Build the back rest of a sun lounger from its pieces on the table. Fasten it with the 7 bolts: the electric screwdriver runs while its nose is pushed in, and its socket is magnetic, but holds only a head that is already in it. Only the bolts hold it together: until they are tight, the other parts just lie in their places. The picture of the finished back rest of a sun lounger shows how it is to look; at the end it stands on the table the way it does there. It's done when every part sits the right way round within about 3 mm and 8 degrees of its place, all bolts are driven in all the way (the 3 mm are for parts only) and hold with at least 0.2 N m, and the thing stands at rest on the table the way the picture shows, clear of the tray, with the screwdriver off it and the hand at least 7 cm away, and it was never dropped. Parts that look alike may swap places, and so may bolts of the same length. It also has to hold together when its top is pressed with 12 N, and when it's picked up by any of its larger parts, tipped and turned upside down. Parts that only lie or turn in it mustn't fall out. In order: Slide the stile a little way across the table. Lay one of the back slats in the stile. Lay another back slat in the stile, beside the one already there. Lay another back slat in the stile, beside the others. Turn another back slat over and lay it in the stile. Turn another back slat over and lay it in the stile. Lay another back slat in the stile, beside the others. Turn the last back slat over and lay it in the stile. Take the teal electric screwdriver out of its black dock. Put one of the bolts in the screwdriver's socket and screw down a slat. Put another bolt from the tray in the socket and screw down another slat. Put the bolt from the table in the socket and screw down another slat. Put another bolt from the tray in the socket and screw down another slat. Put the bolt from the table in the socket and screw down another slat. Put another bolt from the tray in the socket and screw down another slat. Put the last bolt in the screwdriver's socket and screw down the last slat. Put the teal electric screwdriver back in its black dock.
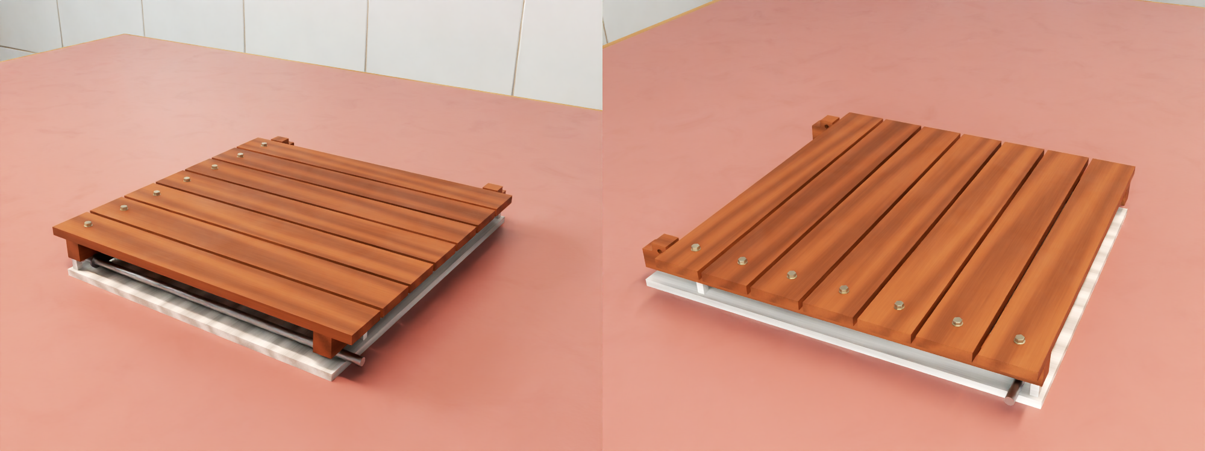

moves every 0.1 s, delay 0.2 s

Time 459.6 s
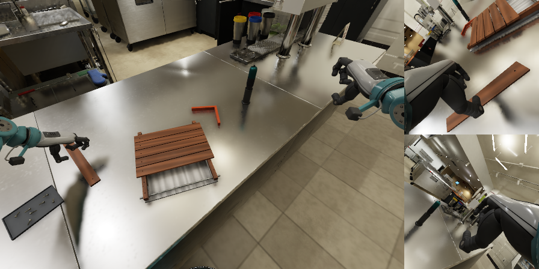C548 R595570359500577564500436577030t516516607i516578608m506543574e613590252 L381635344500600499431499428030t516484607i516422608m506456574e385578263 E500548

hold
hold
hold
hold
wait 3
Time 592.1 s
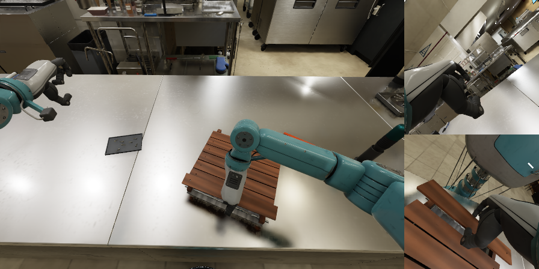C548 R524631302507598516461518410020t516522607i517570608m506545563e589582286 L406570359501577564500564423030t516484607i516422608m506456574e390591252 E500548

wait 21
Rt501509496
hold
hold
hold
hold
hold
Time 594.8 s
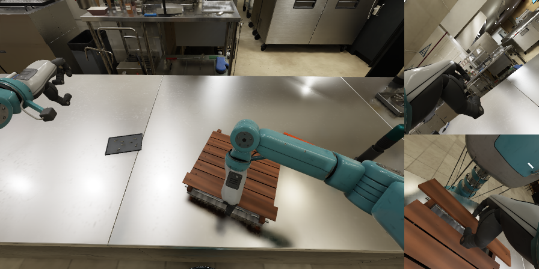C548 R524631302507598516461518410020t517522607i517570608m506545563e589582286 L406570359501577564500564423030t516484607i516422608m506456574e390591252 E500548

Rt499509497
hold
hold
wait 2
R500503500
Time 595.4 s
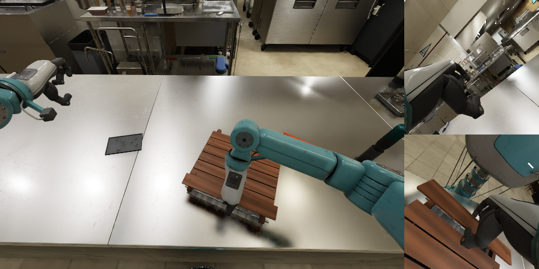C548 R524631302507598516461518410020t517522607i517570608m506545563e589582286 L406570359501577564500564423030t516484607i516422608m506456574e390591252 E500548

R499506500501500501500
R499510499502500501500
R499513499503500501500
R499513499503500502500
R500511499
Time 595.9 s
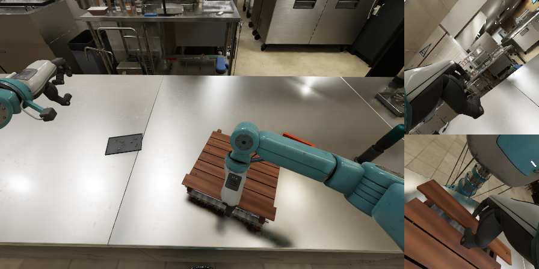C548 R523633302506598518461519410020t516522607i517570608m506545563e589583285 L406570359501577564500564423030t516484607i516422608m506456574e390591252 E500548

R501508500
R501505501
hold
hold
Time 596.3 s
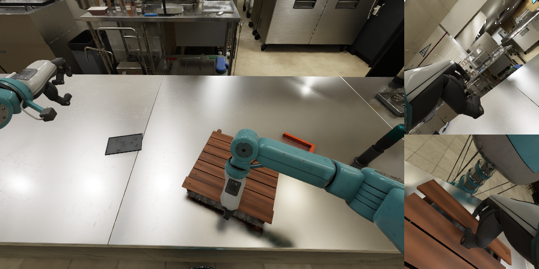C548 R523638301505598520460520411020t516522607i517570608m506545563e589585283 L406570359501577564500564423030t516484607i516422608m506456574e390591252 E500548

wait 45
Rt501509496
hold
hold
hold
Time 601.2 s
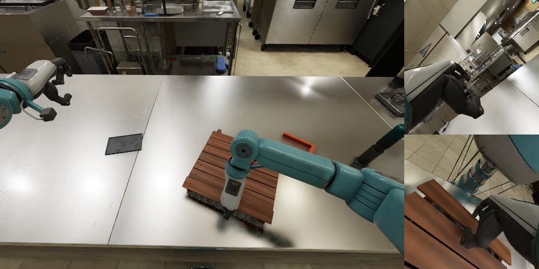C548 R523639302505598520460520411020t517522607i517570608m506545563e589585283 L406570359501577564500564423030t516484607i516422608m506456574e390591252 E500548

hold
hold
Rt499509496
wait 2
R500501500
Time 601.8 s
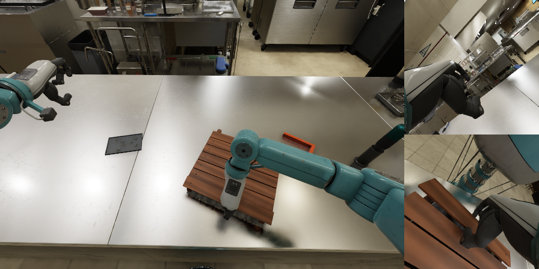C548 R523639302505598520460520411020t517522607i517570608m506545563e589585283 L406570359501577564500564423030t516484607i516422608m506456574e390591252 E500548

hold
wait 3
R500501500
hold
hold
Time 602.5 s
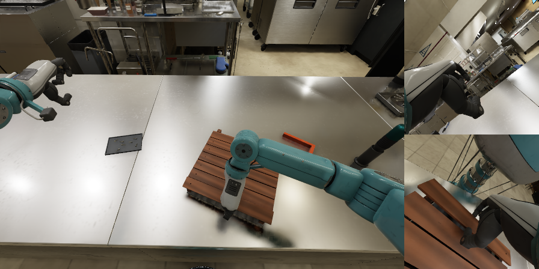C548 R523639302505598520460520411020t517522607i517570608m506545563e589585283 L406570359501577564500564423030t516484607i516422608m506456574e390591252 E500548

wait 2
R499501500
hold
R500500500
hold
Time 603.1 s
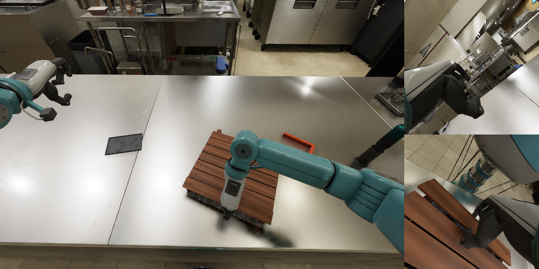C548 R523640302505598520460520410020t517522607i517570608m506545563e589585283 L406570359501577564500564423030t516484607i516422608m506456574e390591252 E500548

R500500500
R500501500
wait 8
Re497507495
hold
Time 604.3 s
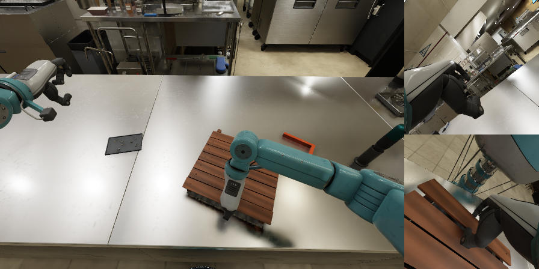C548 R523640302505598520460520410020t517522607i517570608m506545563e589585283 L406570359501577564500564423030t516484607i516422608m506456574e390591252 E500548

L500500500
R500500500
hold
hold
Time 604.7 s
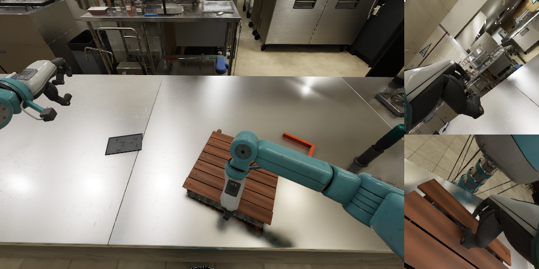C548 R523640302504598520460520410020t517522607i517570608m506545563e588587282 L406570359501577564500564423030t516484607i516422608m506456574e390591252 E500548

hold
hold
hold
R500500500
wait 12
Rt499509497
hold
hold
hold
hold
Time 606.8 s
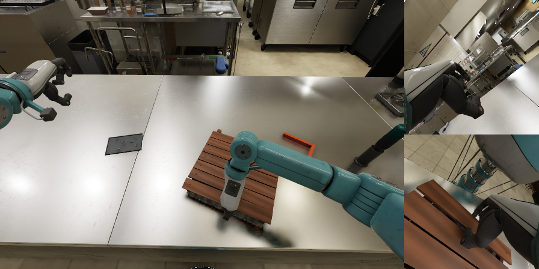C548 R523640302505598520460520411020t516522607i517570608m506545563e588587282 L406570359501577564500564423030t516484607i516422608m506456574e390591252 E500548

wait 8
Rt501509497
hold
hold
hold
hold
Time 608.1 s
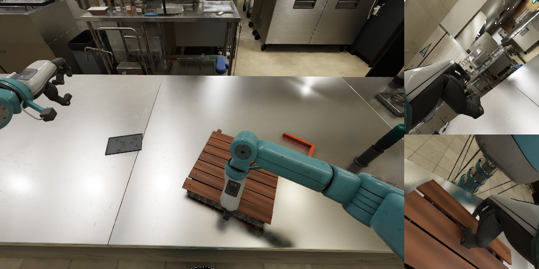C548 R523640302505598520460520411020t516522607i517570608m506545563e588587282 L406570359501577564500564423030t516484607i516422608m506456574e390591252 E500548

hold
hold
hold
hold
hold
hold
hold
hold
hold
hold
hold
hold
hold
hold
hold
hold
hold
hold
Rt500509496
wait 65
Rt500505498i501494498
Rt500501500i500499500
Rt500499500i500501500
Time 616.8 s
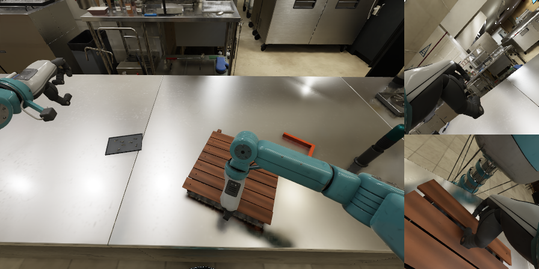C548 R523640302505598520460520411020t517522607i517570608m506545563e588587282 L406570359501577564500564423030t516484607i516422608m506456574e390591252 E500548

Rt500498500i500502500
Rt500497500i500502500
Rt499496500i499504500m500500501
Rt499498500i499504500m500499505
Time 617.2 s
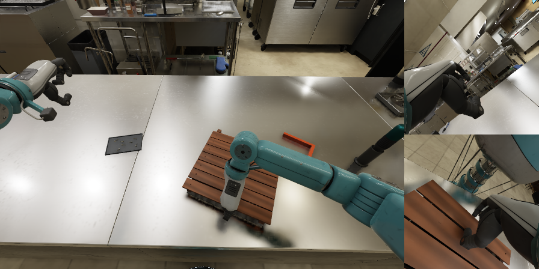C548 R523640302504598520460520411022t517521607i517571608m506545563e588587282 L406570359501577564500564423030t516484607i516422608m506456574e390591252 E500548

Rm500498507
R500500501i500501499m500499507
Rm500500506
R500500501
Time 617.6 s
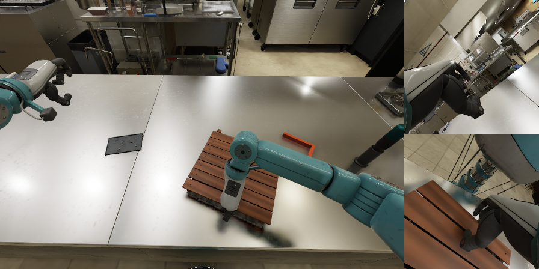C548 R523640302504598520460520411026t516518607i516575608m506543569e588587282 L406570359501577564500564423030t516484607i516422608m506456574e390591252 E500548

R501500501
R501500502m500500501
R502500503
R502500503
